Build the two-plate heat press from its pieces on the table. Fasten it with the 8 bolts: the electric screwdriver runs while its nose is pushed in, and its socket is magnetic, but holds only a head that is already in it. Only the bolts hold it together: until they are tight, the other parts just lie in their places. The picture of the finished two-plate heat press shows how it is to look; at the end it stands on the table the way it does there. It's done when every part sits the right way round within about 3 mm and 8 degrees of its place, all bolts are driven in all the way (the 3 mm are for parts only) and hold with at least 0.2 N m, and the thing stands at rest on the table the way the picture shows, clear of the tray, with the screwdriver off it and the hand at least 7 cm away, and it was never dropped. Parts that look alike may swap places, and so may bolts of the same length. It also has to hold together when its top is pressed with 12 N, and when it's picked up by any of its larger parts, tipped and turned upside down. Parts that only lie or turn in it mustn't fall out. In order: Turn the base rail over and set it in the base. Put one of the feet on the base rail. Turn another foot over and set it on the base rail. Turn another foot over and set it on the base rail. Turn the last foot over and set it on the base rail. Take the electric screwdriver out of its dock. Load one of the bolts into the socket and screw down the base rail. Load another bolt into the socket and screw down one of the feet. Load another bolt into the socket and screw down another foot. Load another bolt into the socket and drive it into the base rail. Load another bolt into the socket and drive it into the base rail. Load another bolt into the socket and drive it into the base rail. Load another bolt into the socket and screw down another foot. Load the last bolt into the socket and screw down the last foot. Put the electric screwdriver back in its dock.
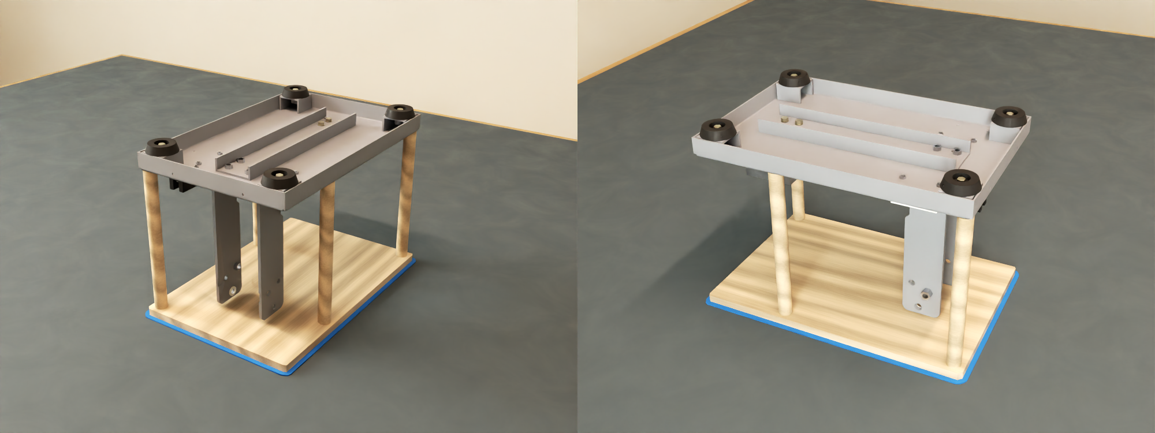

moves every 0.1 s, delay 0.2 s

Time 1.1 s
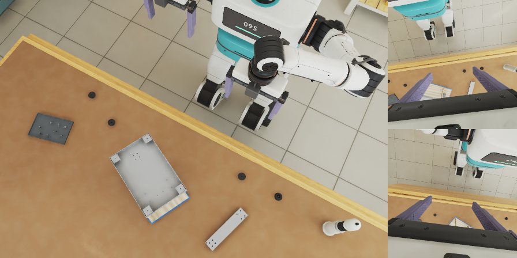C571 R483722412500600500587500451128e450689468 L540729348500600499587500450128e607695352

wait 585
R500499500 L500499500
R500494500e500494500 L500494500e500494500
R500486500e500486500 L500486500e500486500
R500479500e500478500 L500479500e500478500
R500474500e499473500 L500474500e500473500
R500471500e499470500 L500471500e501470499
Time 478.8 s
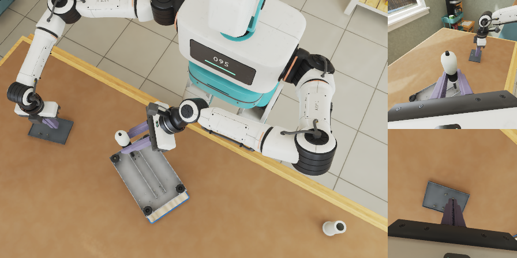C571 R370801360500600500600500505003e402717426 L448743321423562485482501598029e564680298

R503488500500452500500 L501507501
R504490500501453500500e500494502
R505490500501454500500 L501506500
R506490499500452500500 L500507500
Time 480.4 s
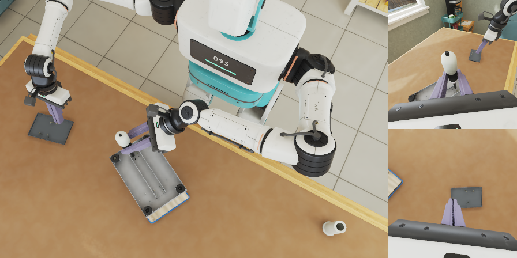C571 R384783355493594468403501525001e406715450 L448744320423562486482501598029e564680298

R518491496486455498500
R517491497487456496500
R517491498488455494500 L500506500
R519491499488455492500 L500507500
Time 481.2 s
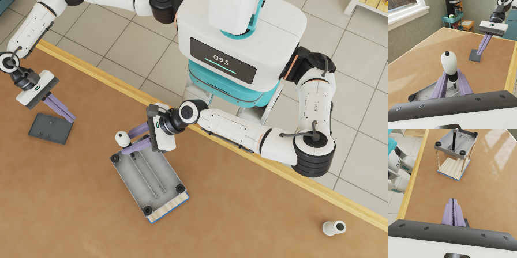C571 R402774355566569471458501409001e403717436 L448745320423562486482501598029e564680298

R534476494489480470500
R538479491491489466500 L501507501
R534480489494495469500
R527484490496498477500
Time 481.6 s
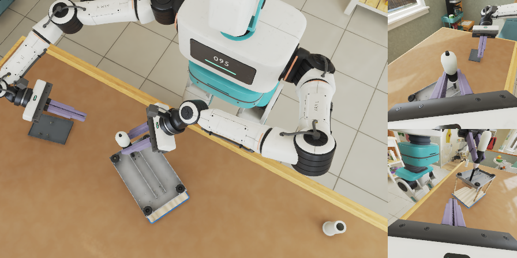C571 R415765353592534483482499402001e403724416 L448745320423562486482501598029e564680298

R519489491498500486500
R511494494 L500507500
R505498497
R502499498
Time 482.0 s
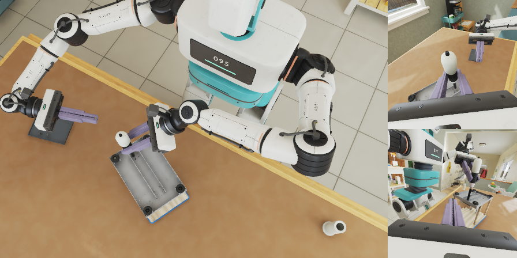C571 R424759349598511484484500401001e404730413 L448745320423562486482501598029e564680298

hold
hold
hold
hold
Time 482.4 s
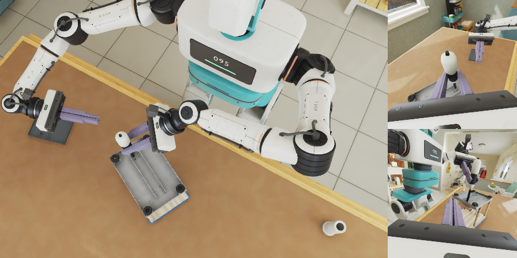C571 R425759349598511483483500401001e404730414 L448745320423562486482501598029e564680298

hold
hold
hold
hold
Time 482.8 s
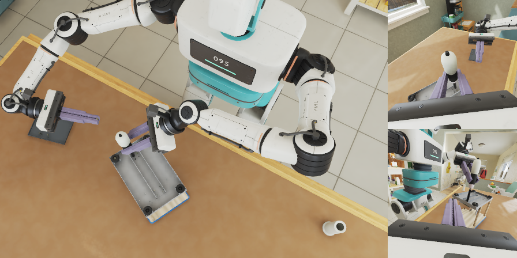C571 R425759349598511483483500401001e404730414 L448745320423562486482501598029e564680298

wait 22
L500504501
L500501501
L500495501
L499486502
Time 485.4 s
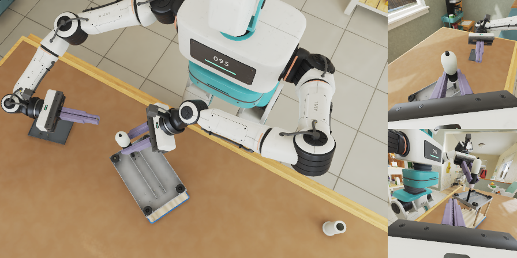C571 R425759349598511483483500401001e404730414 L448745320423562486482501598029e564680298

L495473505
L489463510500501500500e496478514
L481462515499503501500
L474464520499505501500
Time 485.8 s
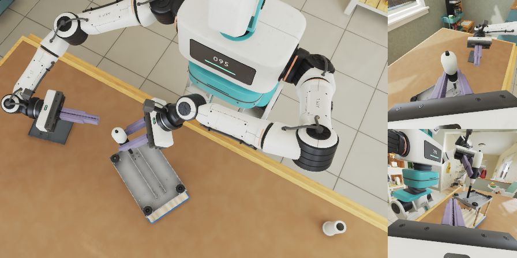C571 R425759349598511483483500401001e404729414 L445735323424563487483500599029e563674302

L469469526500507501500
L466473530500509502500
L465480533500512502500
L465490534500515502500
